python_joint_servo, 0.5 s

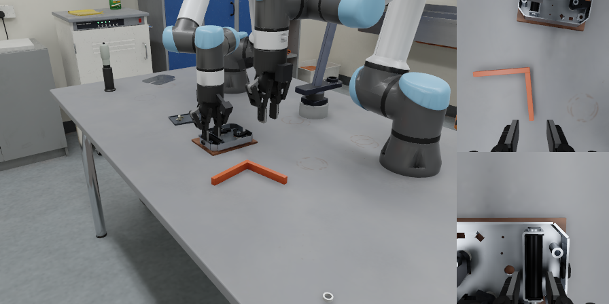R joints 36 24 110 134 90 -54, 428 13 40, 0 0 -100, 100 -1 0, 29. L joints 6 -12 128 115 90 -76, 407 246 171, 0 0 -100, -99 -14 0, 32. Camera 982 944 498, -50 -75 -44, -83 55 -1
right.servo_j([0.628, 0.412, 1.928, 2.341, 1.569, -0.936])
right.gripper.move(0.029)
left.servo_j([0.111, -0.215, 2.226, 2.014, 1.569, -1.319])
left.gripper.move(0.032)

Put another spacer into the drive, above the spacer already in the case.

right.servo_j([0.649, 0.288, 1.946, 2.238, 1.569, -0.915])
right.gripper.move(0.033)
